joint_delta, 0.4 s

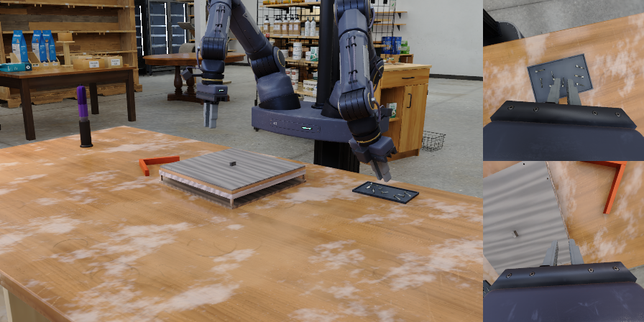R joints -16 48 5 83 -32 55 55, 544 -59 147, 9 -1 -100, -28 -96 -2, 21. L joints 5 54 -34 78 -13 64 -36, 420 454 54, -45 19 -87, 33 94 4, 13. Torso joints 506. Base. Camera 1568 932 431, -74 -62 -27, -64 76 0

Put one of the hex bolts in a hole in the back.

L515584504417483582486500 B500500500
